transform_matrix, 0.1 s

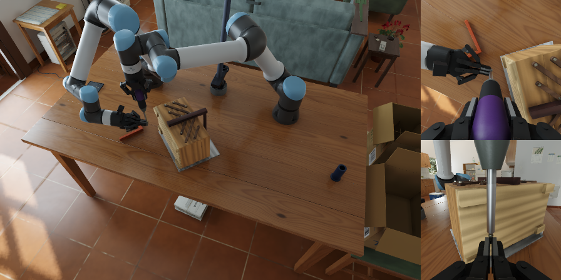R 472 -237 122, -25 96 -10, 97 25 0, 2. L 469 -216 310, 0 0 -100, -50 87 0, 35. Camera 1204 375 1169, -57 -20 -80, -34 94 0
right matrix: -0.028 0.968 -0.248 0.472 0.101 0.250 0.963 -0.237 0.995 0.002 -0.105 0.122; gripper: 0.002
left matrix: -0.865 -0.502 -0.003 0.469 -0.502 0.865 0.001 -0.216 0.002 0.002 -1.000 0.310; gripper: 0.035

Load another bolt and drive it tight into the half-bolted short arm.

right matrix: -0.028 0.968 -0.249 0.473 0.101 0.250 0.963 -0.237 0.995 0.002 -0.105 0.122; gripper: 0.000
left matrix: -0.865 -0.502 -0.001 0.469 -0.502 0.865 -0.001 -0.215 0.002 0.000 -1.000 0.305; gripper: 0.026
